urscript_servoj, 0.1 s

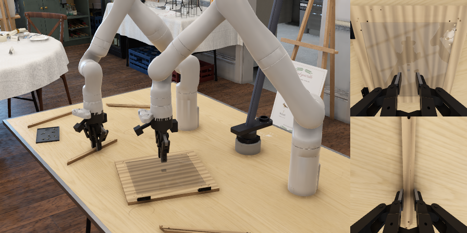R joints -3 40 0 110 0 30 21, 486 -356 27, 0 0 -100, 30 -95 0, 19. L joints 50 37 5 98 -4 45 -24, 387 -19 91, 0 0 -100, -33 -94 0, 31. Camera 1166 1222 821, -52 -77 -37, -83 56 -2
servoj([-0.0605, 0.6957, 0.0022, 1.9249, -0.0006, 0.5169, 0.3673]) # right
rq_move(198) # right
servoj([0.8673, 0.6478, 0.0809, 1.7061, -0.0687, 0.7874, -0.4122]) # left
rq_move(164) # left

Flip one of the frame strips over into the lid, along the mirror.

servoj([-0.0600, 0.6883, 0.0025, 1.9226, -0.0002, 0.5274, 0.3669]) # right
rq_move(255) # right
servoj([0.8545, 0.6421, 0.0744, 1.7138, -0.0775, 0.7768, -0.4024]) # left
rq_move(119) # left
